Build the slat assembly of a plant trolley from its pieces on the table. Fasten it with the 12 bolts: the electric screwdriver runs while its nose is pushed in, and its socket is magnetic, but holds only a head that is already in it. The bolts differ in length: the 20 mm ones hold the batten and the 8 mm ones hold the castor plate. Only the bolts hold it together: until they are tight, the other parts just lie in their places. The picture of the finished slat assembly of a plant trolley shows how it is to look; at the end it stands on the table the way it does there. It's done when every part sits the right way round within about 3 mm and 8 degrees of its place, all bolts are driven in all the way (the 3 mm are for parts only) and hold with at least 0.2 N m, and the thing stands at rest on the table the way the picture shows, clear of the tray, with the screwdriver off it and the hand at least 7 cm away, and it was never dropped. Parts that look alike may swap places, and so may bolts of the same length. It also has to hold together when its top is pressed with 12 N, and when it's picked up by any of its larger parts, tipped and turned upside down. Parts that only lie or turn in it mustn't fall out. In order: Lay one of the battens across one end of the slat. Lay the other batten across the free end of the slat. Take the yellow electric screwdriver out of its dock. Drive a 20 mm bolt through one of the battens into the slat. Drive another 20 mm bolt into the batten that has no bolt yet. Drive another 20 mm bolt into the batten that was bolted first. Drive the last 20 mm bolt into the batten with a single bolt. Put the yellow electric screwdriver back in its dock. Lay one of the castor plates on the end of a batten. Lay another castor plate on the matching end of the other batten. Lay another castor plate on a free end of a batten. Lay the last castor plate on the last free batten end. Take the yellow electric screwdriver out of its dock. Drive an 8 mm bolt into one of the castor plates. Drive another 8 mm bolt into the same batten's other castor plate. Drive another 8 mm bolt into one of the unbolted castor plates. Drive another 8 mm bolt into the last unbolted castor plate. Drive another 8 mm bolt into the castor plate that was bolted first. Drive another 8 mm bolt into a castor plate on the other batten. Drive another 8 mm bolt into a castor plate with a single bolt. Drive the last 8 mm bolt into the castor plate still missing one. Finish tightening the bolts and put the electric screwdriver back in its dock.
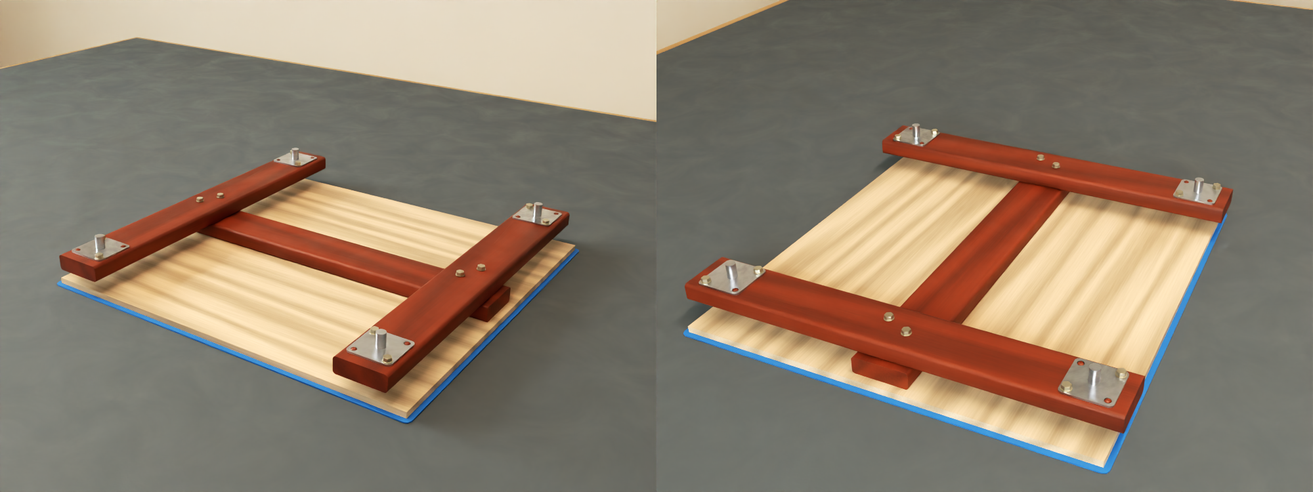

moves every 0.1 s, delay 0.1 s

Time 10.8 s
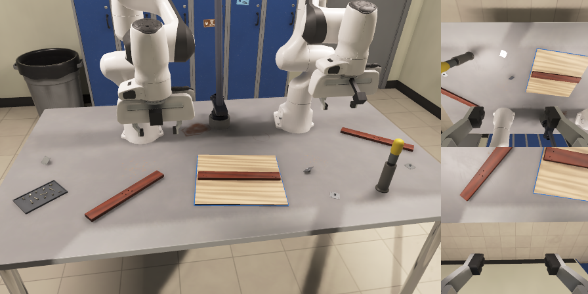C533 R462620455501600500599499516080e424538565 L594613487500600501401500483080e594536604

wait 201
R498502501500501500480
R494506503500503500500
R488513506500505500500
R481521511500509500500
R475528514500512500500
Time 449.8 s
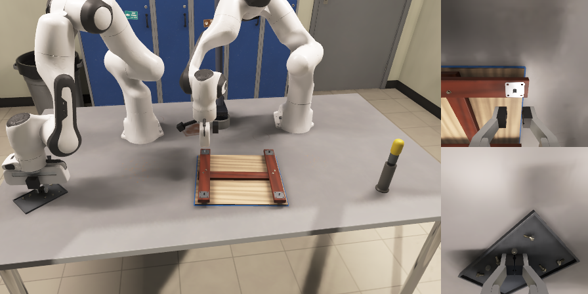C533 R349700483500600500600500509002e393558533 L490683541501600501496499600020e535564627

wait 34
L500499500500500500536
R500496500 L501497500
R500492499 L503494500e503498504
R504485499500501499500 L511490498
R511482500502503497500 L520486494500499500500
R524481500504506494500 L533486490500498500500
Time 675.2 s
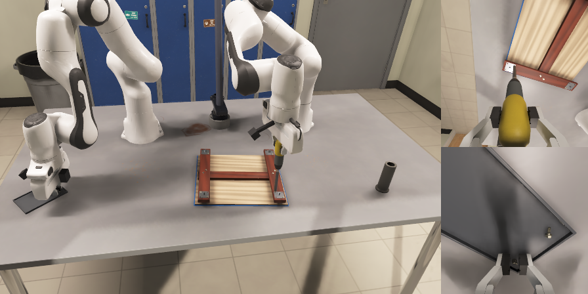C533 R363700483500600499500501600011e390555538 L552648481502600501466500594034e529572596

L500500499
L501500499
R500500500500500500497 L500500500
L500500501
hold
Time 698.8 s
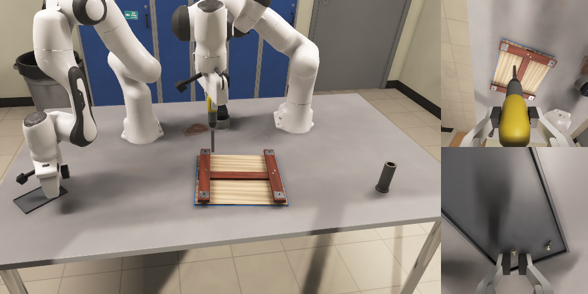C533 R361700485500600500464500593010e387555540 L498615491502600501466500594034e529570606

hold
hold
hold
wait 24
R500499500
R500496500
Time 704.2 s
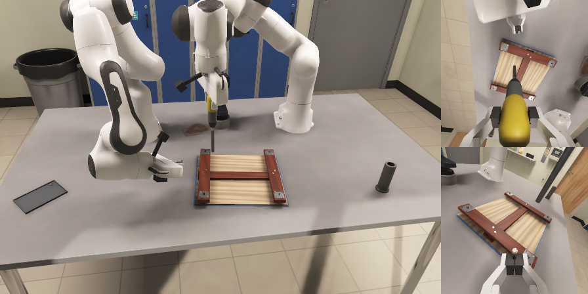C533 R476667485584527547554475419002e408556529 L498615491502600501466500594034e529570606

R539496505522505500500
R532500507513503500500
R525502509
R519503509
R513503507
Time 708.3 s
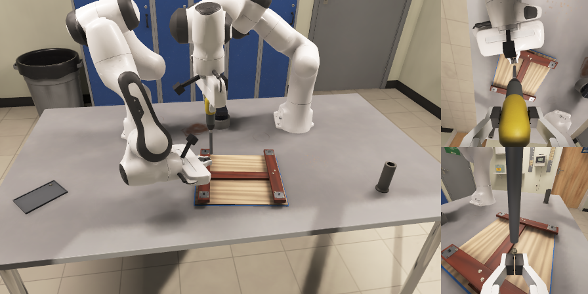C533 R497667490587514548548500412002e414561524 L496618490502600501466500594034e528571604

L498505499
L500504500
L500503500
L500503500
L500505500
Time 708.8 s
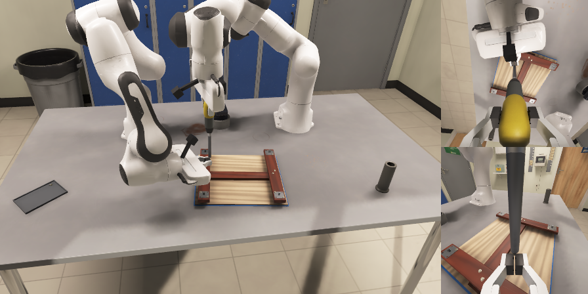C533 R497667490587514548548500412002e414562523 L495620489502600501466500594034e528572604

L500508500
L500509501
L501508501e496505502
hold
hold
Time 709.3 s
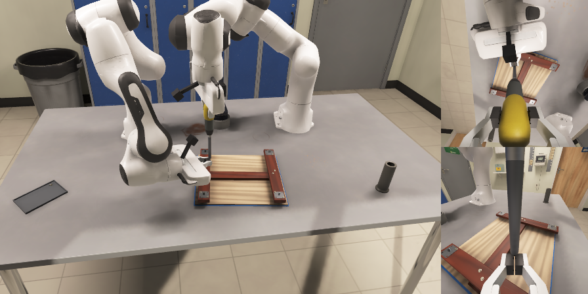C533 R497667490587515548548500412002e414562523 L495622489502600501465500594034e527573605

hold
L500501500
L500498500
L500498500
hold
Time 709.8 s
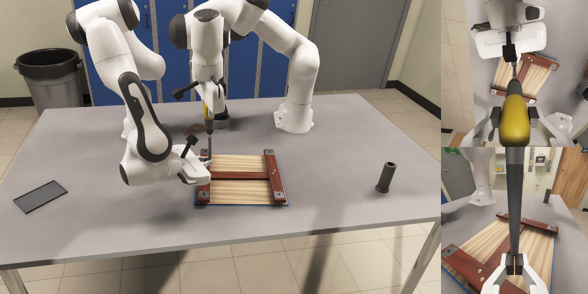C533 R497667490587514548548500412001e414561523 L495621489502600501466500594034e528572604

hold
hold
hold
hold
hold
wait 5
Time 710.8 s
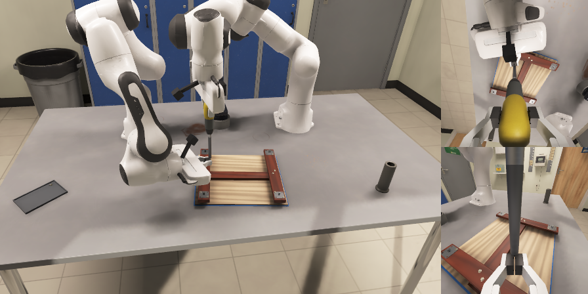C533 R497667490587514548548500412001e414561523 L495621489502600501466500594034e528572605

hold
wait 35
L500500500
R500499500501500500514 L500499500
R500499500501500500508
hold
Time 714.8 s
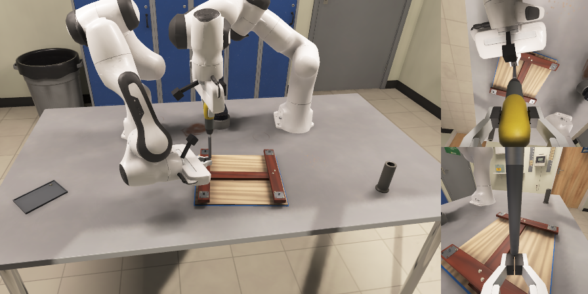C533 R497667490587514548548500412008e414562523 L495621489502600501466500594034e528572605

hold
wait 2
R499500500
R496500499 L500496500
R492499496500500500492 L500493501
R485498492 L499491507
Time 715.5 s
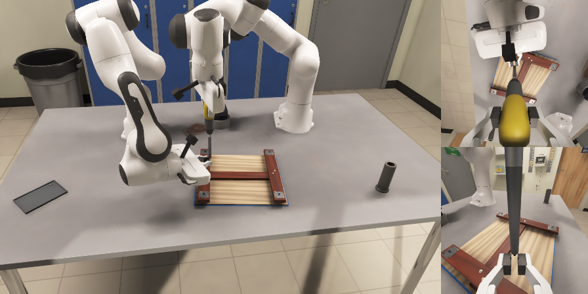C533 R496667490587514548548500412008e413561524 L495620490502600501466500594034e528572605

R478498490500501501500 L497493516
R469499491500502504500 L495501529e500498528
R463502493501503508500 L494510539
R456505497502504513500 L492517545
R451509502502505516500 L493518546e503504543
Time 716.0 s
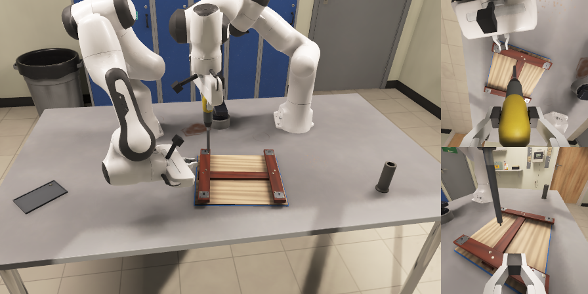C533 R481667486587521545545505411000e410557528 L493621503501600501465500594034e529570620

R448509503502507517500 L493519547
R448509504502508518500 L494519547e511499540
R448509504502508518500 L494519547e521487534
R448509504502509518500 L493519547e525484530
R448509504502509518500 L493519545500501500500
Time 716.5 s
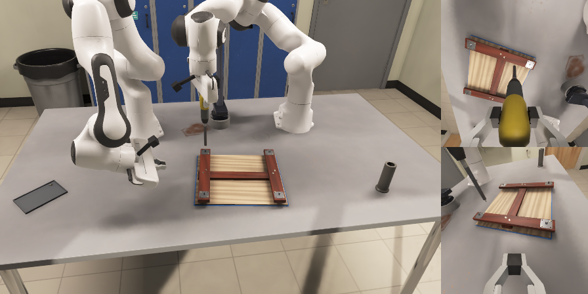C533 R453671487582545534528520406000e408549539 L489632528502600501465500594034e536568640

R449509504502510517500 L494518541e518495525
R448510503502511517500 L496518530
R447510503501511517500 L497517519e510494506
R447509503500511517500 L499513509
R447509504500512516500 L499508503
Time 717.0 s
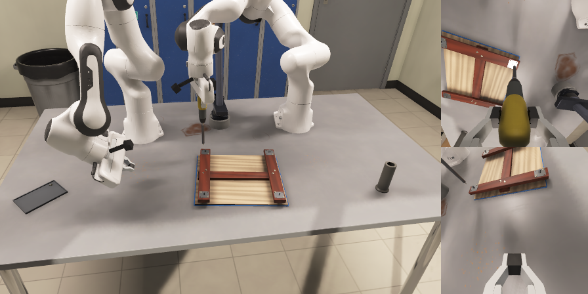C533 R425676489571568520501528404000e407545548 L487642544501600500466500594034e542566648

R447509504500512516500 L500504500
R447510504500513515500
R447511503499513515500 L500499500
R447511503499514515500
R447510503498514515500
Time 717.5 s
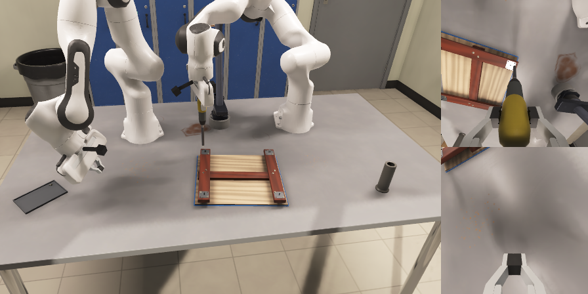C533 R400681490555583506474525407000e404543551 L487643544501600500466500594034e542566648

R447509503498515514500
R447509503497515513500
R447509503497515513500
R448510503497514512500
R453510502496513511500e485507493
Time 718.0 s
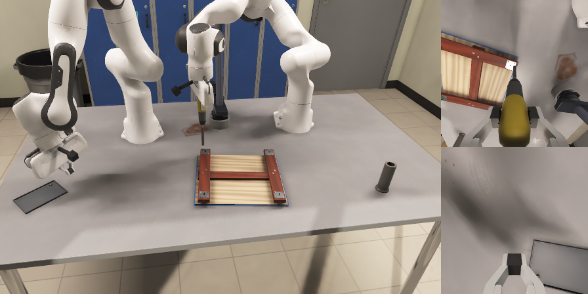C533 R369686492532594489443510419000e399545549 L487643544501600500466500594034e542566648

R464512501497511509500
R477513500498508507500
R490513500
R497509499
hold
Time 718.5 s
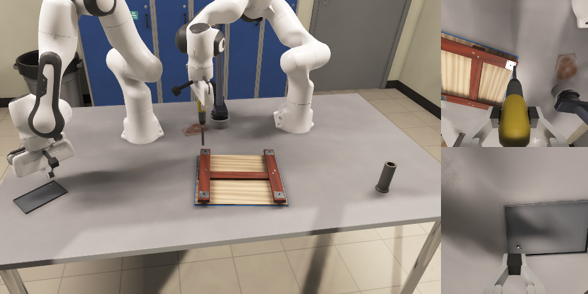C533 R355692493519597482431500427000e393549545 L486643544501600500466500594034e542566648

hold
hold
hold
hold
hold
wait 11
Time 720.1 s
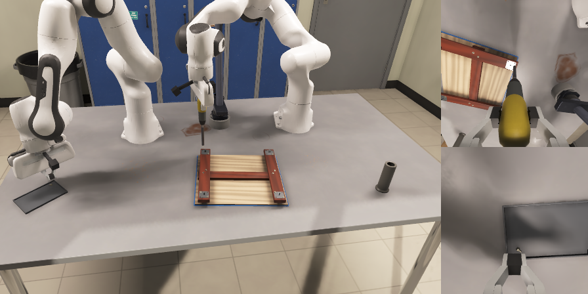C533 R356692492518597482431499427000e393549545 L486643544502600500466500594034e542566648

hold
hold
hold
hold
hold
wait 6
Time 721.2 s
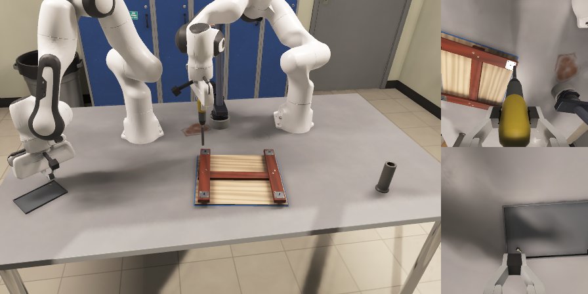C533 R356692492518597482431499427000e393549545 L486643544502600500466500594034e542566648

hold
hold
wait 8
R500502500 L500500500
R500506500 L499503500
R499510500 L498505499
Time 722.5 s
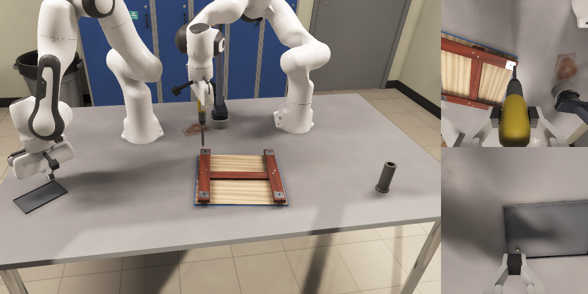C533 R356693492518597482431499427000e393550544 L486644544501600500466500594034e542566648

R499512500 L497506499e499497495
R499511500 L498505499e502493493
R499508500 L499504500
R499504500 L500503500e503493495
R500503500 L500502500
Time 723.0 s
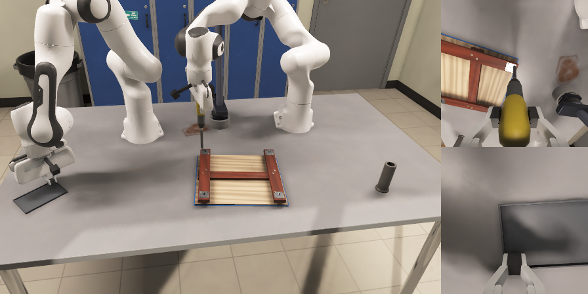C533 R355698492518597482431500427000e390553541 L485647544502600500466500594034e542565645

R501502499 L500501499
R502502499
R504502497 L501499500
R505502496 L501500501
R506502496 L501500501
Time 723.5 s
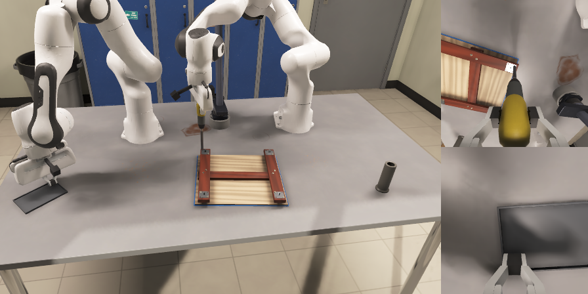C533 R356698491518597482431499427000e390553540 L486647544501600500466500594034e542563645

R505502497 L500500501
R505502497 L499500501
R505502496 L498500500
R505502496 L499500499
R504501497 L501500499
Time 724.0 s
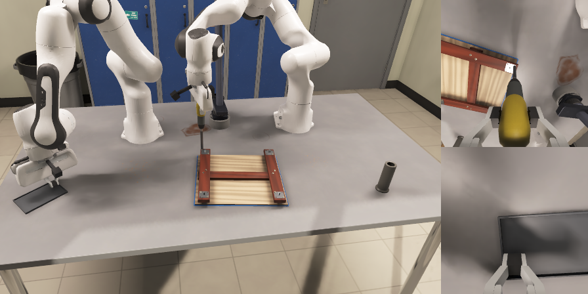C533 R358698489518597482431499427000e391553540 L485648544502600500466500594034e542564644

R503499498
R502494499 L500500500
R501489499
R500486499
R500487500
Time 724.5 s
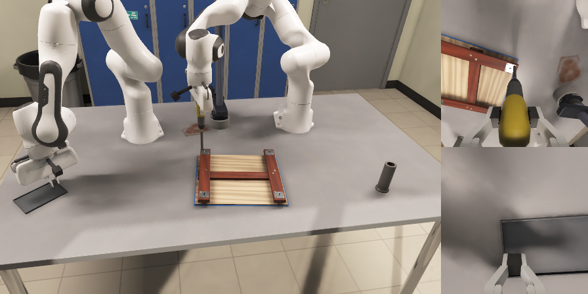C533 R359695488518597482431499427000e393552541 L486648544502600500466500594034e542564644

R499492500
hold
hold
hold
hold
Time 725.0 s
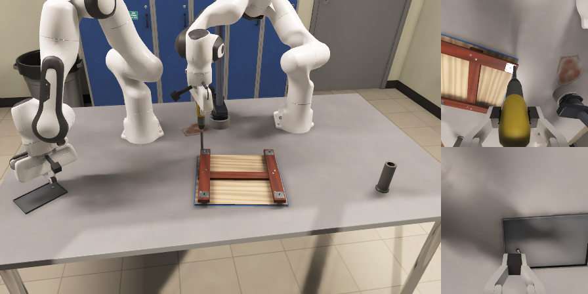C533 R359692489518597482431499427000e394550543 L486648544502600500466500594034e542564644

hold
hold
hold
hold
hold
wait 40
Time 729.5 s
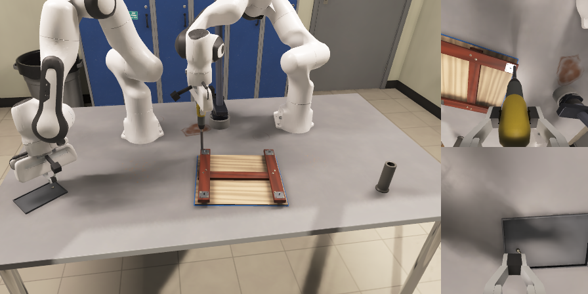C533 R359692489518597482431499427000e394550543 L486648544502600500466500594034e542564644

L499499501
hold
L499499501
L499500501
L499502501
hold
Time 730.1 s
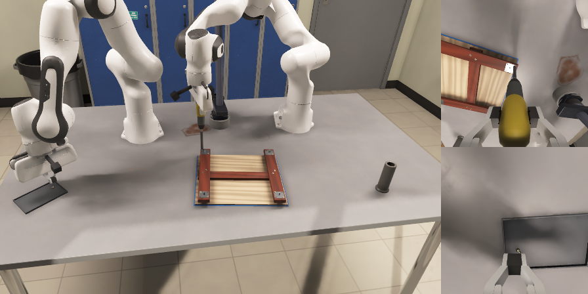C533 R359692489518597482431499427000e394550543 L485648544502600500466500594034e542564645

L500501500
hold
hold
hold
hold
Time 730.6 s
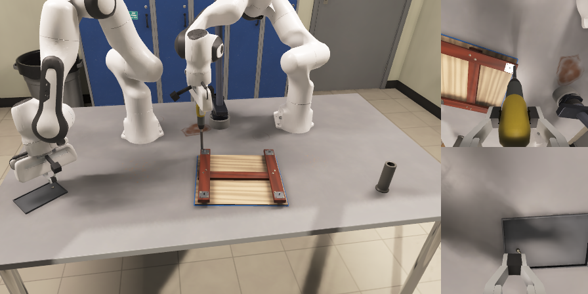C533 R359692489518597482431499427000e394550543 L485648544502600500466501594034e542564645

hold
L501501499
L502501499
L502501498
hold
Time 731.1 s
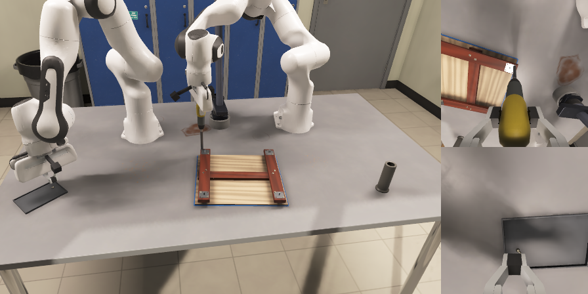C533 R359692489518597482431499427000e394550543 L486648544501600501466500594034e542563644

L501501499
L501501499500500500500
hold
hold
L500501501
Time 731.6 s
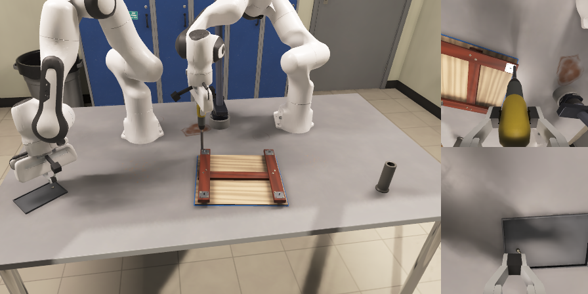C533 R359692489518597482431499427000e394550543 L486648543501600501466499594034e542563644

hold
L500501501
hold
hold
hold
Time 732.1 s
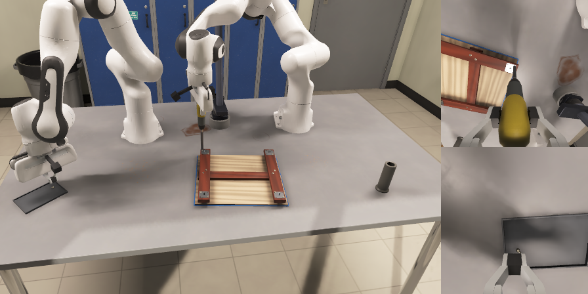C533 R359692489518597482431499427000e394550543 L486648544501600501466500594034e542563644

hold
hold
hold
hold
L500500501
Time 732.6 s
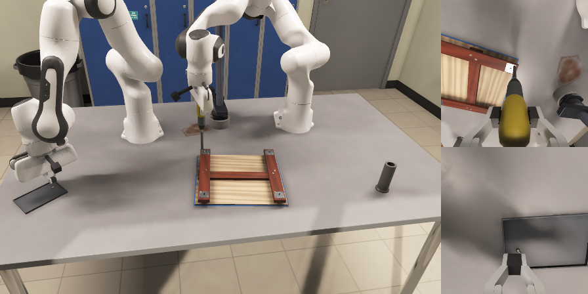C533 R359692489518597482431499427000e394550543 L486648544501600501466500594034e542563644

hold
hold
hold
hold
hold
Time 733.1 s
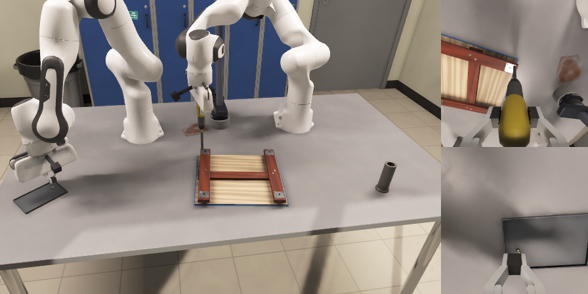C533 R359692489518597482431499427000e394550543 L486648544501600501466500594034e542563644

hold
hold
R500500500500498501514 L500500500
R498500501500494503510 L500502500
R495501501502487506500 L500503500
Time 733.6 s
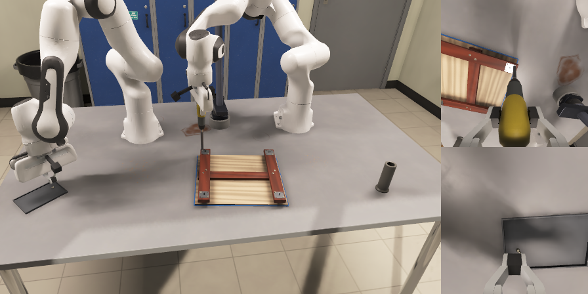C533 R359692489518597482432499427000e394550543 L486648544501600501466500594034e542563644

R492502502504478510500 L501505500
R490503501505473512500 L501505500
R490503502506472512500 L501505501
R491502501506476510500
R494501501505483507500
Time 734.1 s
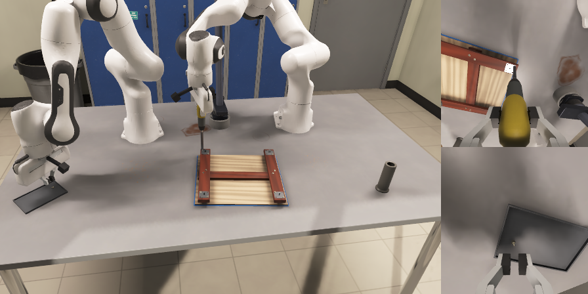C533 R354693489505600495471497404010e397551539 L486649544501600501466500594034e542563644

R496501501503490504500 L500504500
hold
L501504500
hold
hold
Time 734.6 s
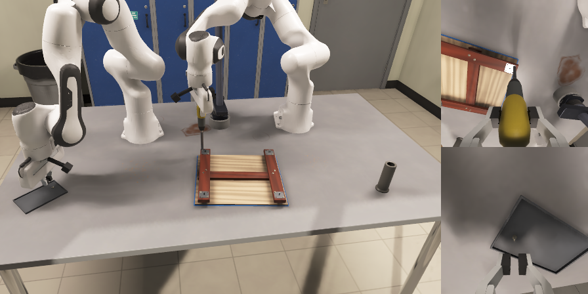C533 R353694489500600499483499401010e398552538 L486650544501600501466500594034e542563644

L500504501
hold
hold
L501504500
hold
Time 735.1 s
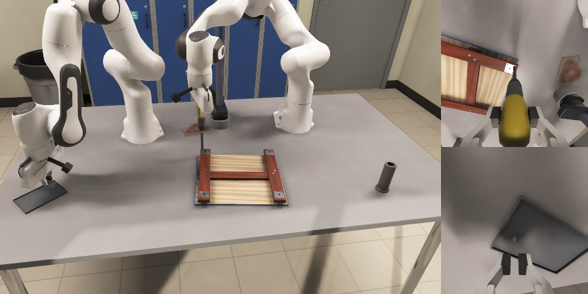C533 R353694490500600499483499401010e398552538 L486650544501600501466500594034e542563644

hold
L500504501
hold
hold
hold
